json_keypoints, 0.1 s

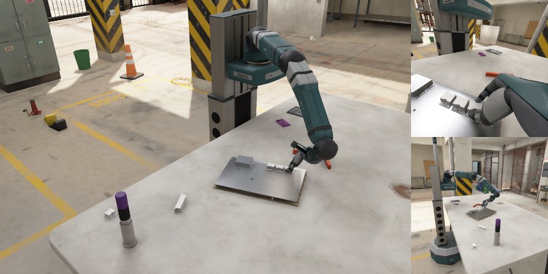R 444 -265 42, -49 -24 -84, -39 92 -4, 7, tips 16 31 124, 16 60 125, 6 45 65. Base. Camera 1065 -1277 815, -65 59 -48, 69 72 -4
{"arm": {"points": [503.2, -236.5, 142.4, 449.3, -277.4, 42.4, 439.0, -252.8, 41.5], "thumb": [15.8, 30.8, 124.1], "index": [15.5, 60.0, 125.3], "middle": [6.4, 44.9, 64.6]}, "base": [0.0, 0.0, 0.000]}

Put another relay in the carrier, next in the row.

{"arm": {"points": [501.8, -235.3, 142.4, 446.6, -272.9, 42.2, 438.9, -254.5, 41.5], "thumb": [15.8, 38.0, 122.2], "index": [16.6, 55.1, 123.5], "middle": [6.4, 45.0, 64.7]}, "base": [0.1, 0.0, 0.000]}
